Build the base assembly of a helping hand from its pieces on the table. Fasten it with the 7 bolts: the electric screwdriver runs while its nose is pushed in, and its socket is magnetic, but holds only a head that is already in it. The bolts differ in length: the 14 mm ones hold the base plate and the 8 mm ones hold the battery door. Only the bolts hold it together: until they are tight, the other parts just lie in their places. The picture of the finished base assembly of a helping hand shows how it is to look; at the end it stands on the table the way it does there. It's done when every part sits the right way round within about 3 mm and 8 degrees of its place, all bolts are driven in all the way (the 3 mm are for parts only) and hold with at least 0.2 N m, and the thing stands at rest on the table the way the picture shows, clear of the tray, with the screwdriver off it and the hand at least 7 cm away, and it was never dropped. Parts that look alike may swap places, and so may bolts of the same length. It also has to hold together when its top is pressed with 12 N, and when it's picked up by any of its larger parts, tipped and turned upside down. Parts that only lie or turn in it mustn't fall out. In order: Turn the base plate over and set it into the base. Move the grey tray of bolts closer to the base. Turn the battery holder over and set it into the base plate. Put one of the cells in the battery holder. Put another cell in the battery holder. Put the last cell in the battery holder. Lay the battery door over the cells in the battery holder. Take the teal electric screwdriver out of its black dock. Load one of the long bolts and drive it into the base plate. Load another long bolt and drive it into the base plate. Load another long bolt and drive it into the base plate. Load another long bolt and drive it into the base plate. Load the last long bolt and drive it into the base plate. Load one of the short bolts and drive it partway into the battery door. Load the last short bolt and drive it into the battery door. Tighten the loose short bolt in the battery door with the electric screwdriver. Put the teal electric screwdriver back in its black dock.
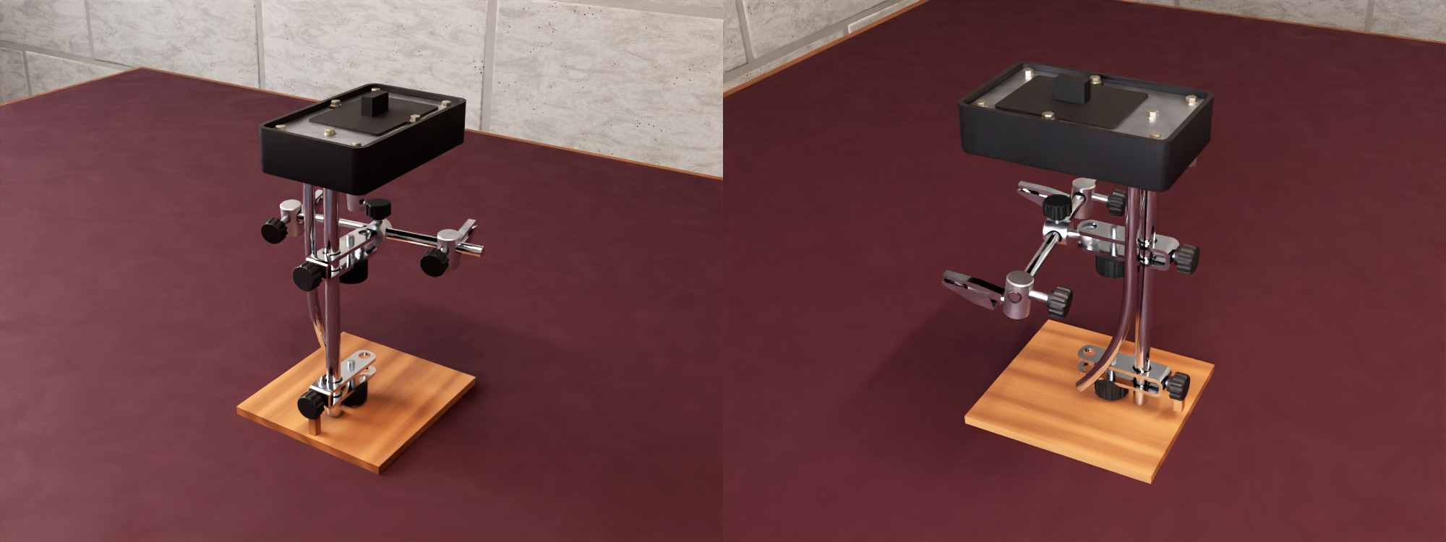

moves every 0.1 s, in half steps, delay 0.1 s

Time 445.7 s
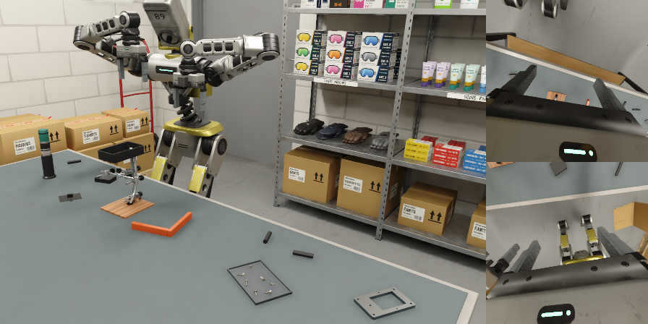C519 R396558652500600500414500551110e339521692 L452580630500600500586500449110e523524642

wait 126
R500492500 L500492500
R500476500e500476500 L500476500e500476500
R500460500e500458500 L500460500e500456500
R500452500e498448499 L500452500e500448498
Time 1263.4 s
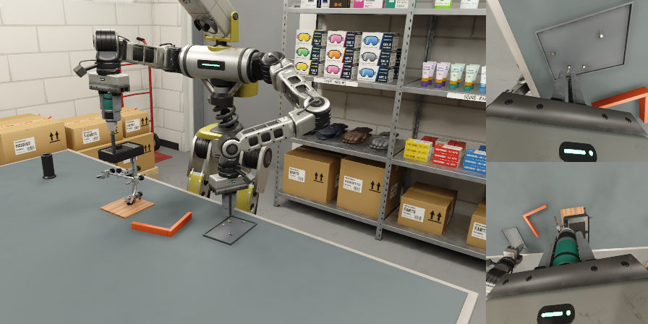C519 R406570543499600499412499548034e391526613 L492641535500600500414500448007e557566558

hold
hold
hold
hold
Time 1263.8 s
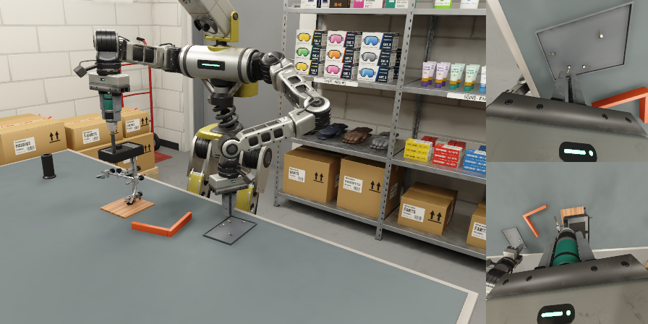C519 R406570543498600499412499548034e391526613 L492641535500600500414500448007e557566558

hold
hold
R499510499
hold
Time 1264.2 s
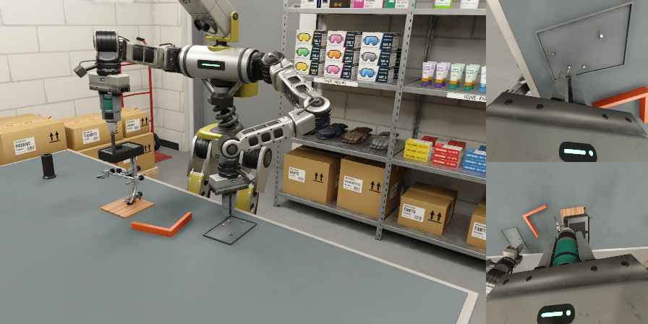C519 R406570543498600499412499548034e391526613 L492641535500600500414500448007e557566558

hold
R500508500
hold
hold
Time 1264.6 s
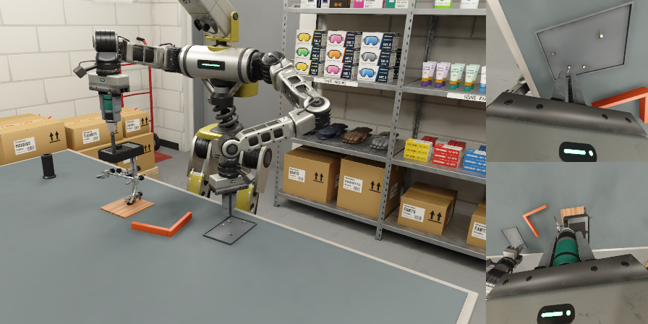C519 R406571543499600499412499548034e391527613 L492641535500600500414500448007e557566558

R500510500
hold
hold
hold
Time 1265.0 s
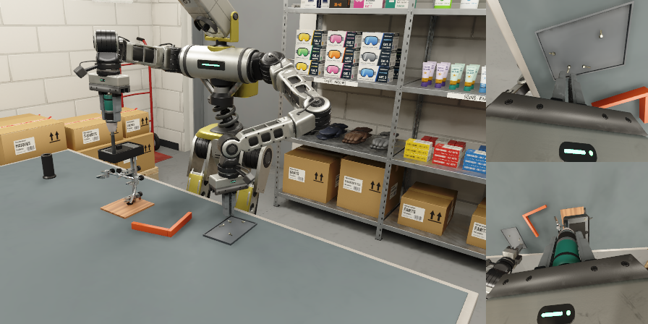C519 R406571543499600499412499547034e391527613 L492641535500600500414500448007e557566558

hold
hold
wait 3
Re498516496
hold
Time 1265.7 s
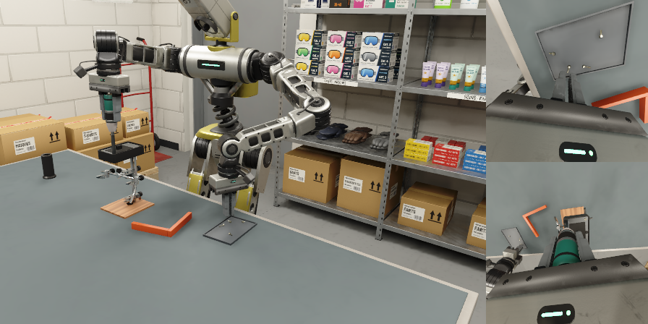C519 R406571543498600499412499548034e391527613 L492641535500600500414500448007e557566558

hold
hold
hold
hold
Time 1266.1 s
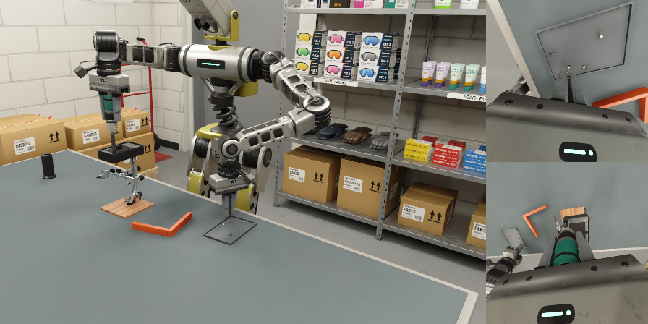C519 R406571543498600499412499547034e390528612 L492641535500600500414500448007e557565558

hold
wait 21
R499508499
R499504499
R499498499
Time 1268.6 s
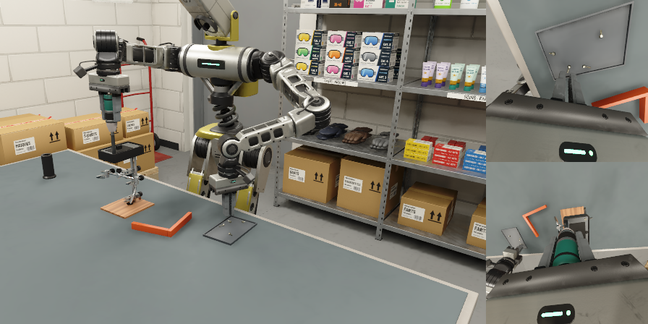C519 R406571543499600499412499548034e390528612 L492641535500600500414500448007e557565558

R499494499
R499492499
R500488500
R500486500
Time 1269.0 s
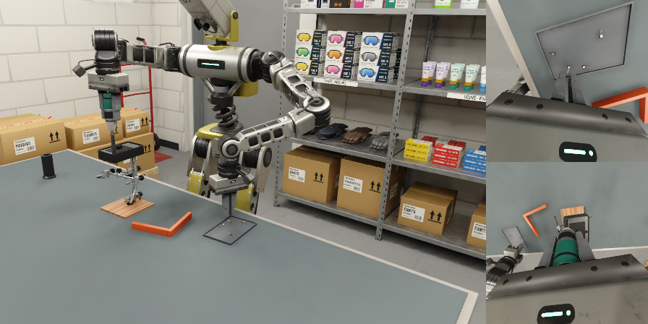C519 R406570543499600500412499548034e391528612 L492641535500600500414500448007e557565558

R500486500
hold
hold
hold
hold
